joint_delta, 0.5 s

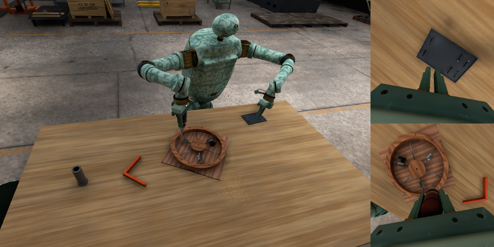R joints 128 75 -103 90 -121 117 -57, 504 -478 980, 8 7 -99, 55 -84 -1, 35. L joints 104 37 -103 103 -109 76 -128, 510 108 820, 0 -24 -97, -14 96 -24, 10. Torso joints 216. Base. Camera 1128 -873 1631, -62 41 -66, 50 86 6

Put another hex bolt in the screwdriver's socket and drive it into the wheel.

R489520497438485488458490 L546462408481451561347500
